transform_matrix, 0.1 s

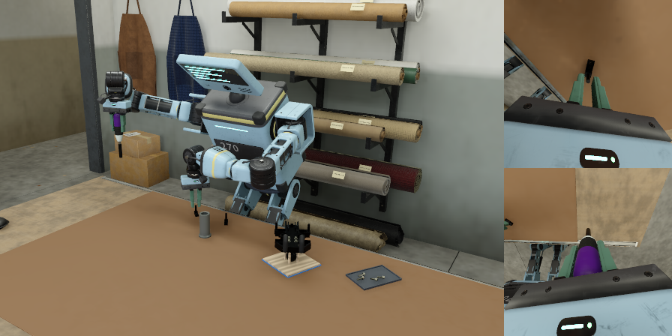R 441 -399 311, 2 1 -100, 26 -97 0, 34. L 406 -13 46, 0 0 -100, 75 -67 0, 15. Base. Camera 1860 1189 822, -80 -51 -31, -54 84 2
right matrix: 0.966 0.259 0.019 0.441 0.259 -0.966 0.010 -0.399 0.020 -0.005 -1.000 0.311; gripper: 0.034
left matrix: 0.665 0.747 0.000 0.406 0.746 -0.665 0.004 -0.013 0.003 -0.003 -1.000 0.046; gripper: 0.015
base: 0.000 0.000 0.000

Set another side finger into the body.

right matrix: 0.965 0.260 0.020 0.441 0.260 -0.966 0.010 -0.399 0.022 -0.004 -1.000 0.312; gripper: 0.000
left matrix: 0.666 0.746 0.002 0.406 0.746 -0.666 0.002 -0.012 0.003 0.000 -1.000 0.034
